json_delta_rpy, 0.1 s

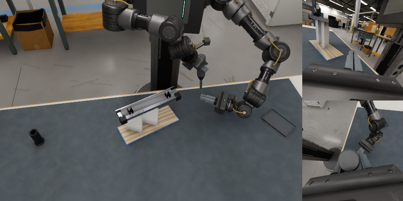R 454 172 335, -39 51 -77, 76 64 4, 37. L 440 213 109, -26 -97 0, -97 26 0, 2. Base. Camera 1267 30 1099, -62 -6 -78, -10 99 1

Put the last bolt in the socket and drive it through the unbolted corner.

{"right": {"position": {"x": -4.5, "y": 9.0, "z": -5.7}, "rotation": {"roll": -1.8, "pitch": -1.1, "yaw": 1.3}, "grip": 0.25}, "left": {"grip": 0.00}}
